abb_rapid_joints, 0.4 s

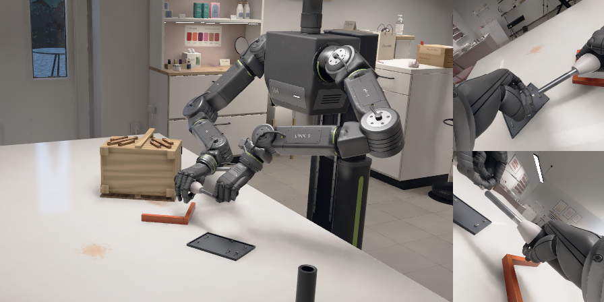R joints 44 19 -88 97 -21 -54 84, 497 87 64, 43 24 -87, 79 37 50, 0, tips 13 39 102, 15 46 104, 5 27 97, -11 39 103, -24 40 91. L joints 36 65 -66 125 22 -61 87, 451 218 94, 5 -22 -97, -98 -21 0, 0, tips 15 -35 90, 16 -45 91, 5 -37 52, -9 -37 47, -19 -35 42. Torso joints 741. Base. Camera 1152 1484 622, -47 -84 -26, -88 48 4
T_ROB_R: MoveAbsJ [44.1,19.0,-88.0,97.1,-21.3,-53.8,83.6], vmax, fine, tool0;
T_ROB_R: g_MoveTo 0.0;
T_ROB_R: Set_thumb [13.0,39.0,101.9];
T_ROB_R: Set_index [15.0,46.1,103.7];
T_ROB_R: Set_middle [4.6,27.1,96.5];
T_ROB_R: Set_ring [-10.5,39.1,102.6];
T_ROB_R: Set_little [-24.2,39.6,90.9];
T_ROB_L: MoveAbsJ [36.2,64.7,-66.0,125.3,22.1,-61.2,86.9], vmax, fine, tool0;
T_ROB_L: g_MoveTo 0.0;
T_ROB_L: Set_thumb [14.7,-34.8,89.7];
T_ROB_L: Set_index [15.8,-44.8,91.2];
T_ROB_L: Set_middle [5.3,-37.4,52.4];
T_ROB_L: Set_ring [-8.9,-36.6,46.8];
T_ROB_L: Set_little [-18.6,-34.8,42.4];
Set_torso [740.8];
Set_base [0.0,0.0,0.0];

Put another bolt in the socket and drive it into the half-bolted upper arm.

T_ROB_R: MoveAbsJ [44.2,19.0,-88.0,97.3,-21.1,-54.0,83.5], vmax, fine, tool0;
T_ROB_R: Set_thumb [14.4,55.7,94.5];
T_ROB_R: Set_index [16.8,36.0,99.9];
T_ROB_R: Set_middle [4.8,26.2,96.2];
T_ROB_R: Set_little [-23.2,36.8,90.0];
T_ROB_L: MoveAbsJ [36.2,64.7,-66.0,125.3,22.0,-61.2,87.0], vmax, fine, tool0;
T_ROB_L: Set_thumb [17.0,-51.7,77.7];
T_ROB_L: Set_index [19.8,-28.8,79.1];
T_ROB_L: Set_middle [5.3,-37.4,52.3];
T_ROB_L: Set_ring [-9.0,-36.8,46.5];
T_ROB_L: Set_little [-18.3,-34.8,42.5];
Set_base [0.0,-0.2,0.0];
